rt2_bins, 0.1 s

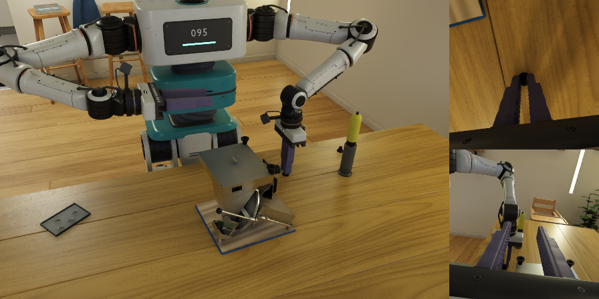R 351 -39 344, -2 100 -7, 100 2 0, 44. L 299 248 26, 0 0 -100, -100 -1 0, 12. Base. Camera 1229 -258 753, -81 25 -53, 30 96 0

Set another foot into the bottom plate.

0 128 128 128 128 128 128 167 128 128 130 128 128 128 236 128 128 128
